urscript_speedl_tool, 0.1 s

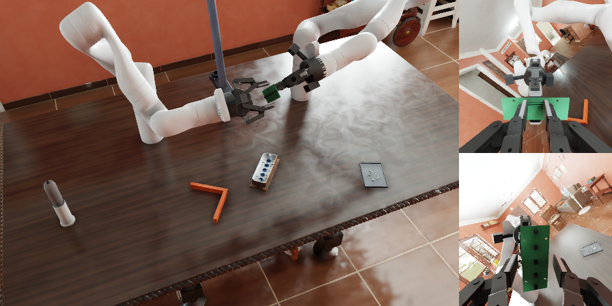R 73 763 1007, 93 0 36, 25 71 -66, 56. L 109 753 1032, -88 12 -47, -26 71 66, 25. Camera 1132, -3 70 71, 100 4 0

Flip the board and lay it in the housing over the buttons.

speedl(in_tool([-0.003, -0.003, -0.073, 0.00, 0.00, 0.00]), a=5) # right
rq_move(88) # right
speedl(in_tool([0.000, 0.000, 0.000, 0.00, 0.00, 0.00]), a=5) # left
rq_move(210) # left
